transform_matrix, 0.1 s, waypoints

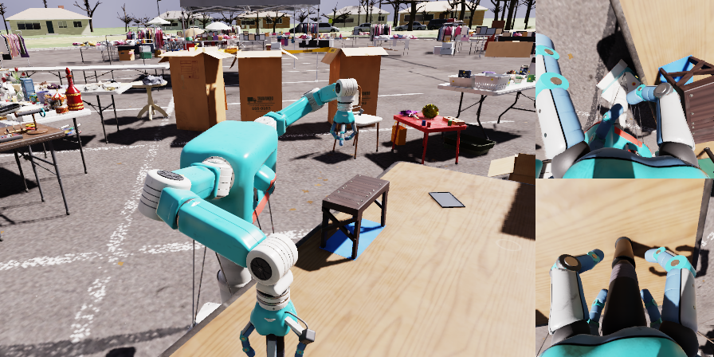R 344 -693 143, 0 -1 -100, -99 -17 0, 75, tips 0 -45 123, 44 0 123, 0 44 123, -44 0 123. L 384 307 280, 0 0 -100, 100 0 0, 11, tips 0 12 111, 97 0 108, 0 -12 111, -96 0 109. Base. Camera 485 -1206 722, -25 89 -38, 96 26 -2
right matrix: 0.167 -0.986 0.002 0.344 -0.986 -0.167 -0.010 -0.693 0.010 -0.001 -1.000 0.143; gripper: 0.075; thumb: 0.000 -0.045 0.123; index: 0.044 0.000 0.123; middle: 0.000 0.044 0.123; ring: -0.044 0.000 0.123
left matrix: -0.001 1.000 -0.003 0.384 1.000 0.001 -0.005 0.307 -0.005 -0.003 -1.000 0.280; gripper: 0.011; thumb: 0.000 0.012 0.111; index: 0.097 0.000 0.108; middle: 0.000 -0.012 0.111; ring: -0.096 0.000 0.109
base: 0.000 0.000 0.000

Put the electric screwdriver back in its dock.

right matrix: 0.169 -0.986 0.003 0.344 -0.986 -0.169 -0.009 -0.692 0.010 -0.001 -1.000 0.147; gripper: 0.076; index: 0.045 0.000 0.123; middle: 0.000 0.045 0.123; ring: -0.045 0.000 0.123
left matrix: -0.011 1.000 0.000 0.385 1.000 0.011 -0.005 0.307 -0.005 0.000 -1.000 0.279; gripper: 0.012; thumb: 0.000 0.013 0.111; index: 0.098 0.000 0.107; middle: 0.000 -0.013 0.111
base: 0.000 0.000 0.001
